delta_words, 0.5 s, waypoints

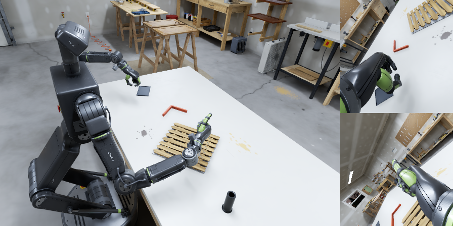R 168 680 891, -25 -11 96, 96 -16 23, 0, tips 65 95 79, 22 35 63, 6 32 58, -11 29 52, -27 35 68. L -219 770 1351, 0 100 0, -99 0 11, 4, tips 17 -33 107, 18 -61 108, 6 -43 74, -10 -41 66, -22 -39 60. Base. Camera 942, 2 59 81, 100 -4 0

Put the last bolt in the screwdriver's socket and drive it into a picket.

R down 14 away 1 tipaway 0 open 1t499500500i500502497m500504498r500502497l500501498 L right 0 tipaway 0 close 1i500500500m500500500r500500500l500500500
